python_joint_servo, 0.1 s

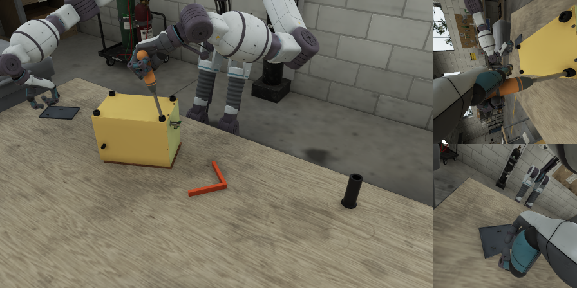R joints 79 33 -67 42 84 -107 -154, 744 -422 51, 7 -2 -100, -94 34 -7, 3, tips 24 41 133, 27 75 135, 9 54 93. L joints 67 41 -36 94 83 -57 -95, 849 170 363, 81 -16 -57, 24 97 7, 0, tips 85 -117 98, 31 -39 87, 7 -40 73. Torso joints 522. Base. Camera 1609 871 856, -71 -39 -58, -48 88 0
right.servo_j([1.377, 0.583, -1.174, 0.729, 1.464, -1.867, -2.682])
right.gripper.move(0.003)
right.move_thumb(0.024, 0.041, 0.133)
right.move_index(0.027, 0.075, 0.135)
right.move_middle(0.009, 0.054, 0.093)
left.servo_j([1.163, 0.716, -0.633, 1.645, 1.447, -1.000, -1.655])
left.gripper.move(0.000)
left.move_thumb(0.085, -0.117, 0.098)
left.move_index(0.031, -0.039, 0.087)
left.move_middle(0.007, -0.040, 0.073)
torso.move(0.522)
base.move(0.000, 0.000, 0.000)

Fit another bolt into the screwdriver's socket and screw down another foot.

right.servo_j([1.377, 0.582, -1.174, 0.726, 1.463, -1.867, -2.683])
right.move_thumb(0.024, 0.041, 0.134)
right.move_middle(0.009, 0.054, 0.092)
left.servo_j([1.122, 0.735, -0.599, 1.670, 1.479, -0.958, -1.686])
left.move_thumb(0.084, -0.118, 0.099)
left.move_index(0.032, -0.040, 0.081)
left.move_middle(0.007, -0.046, 0.069)
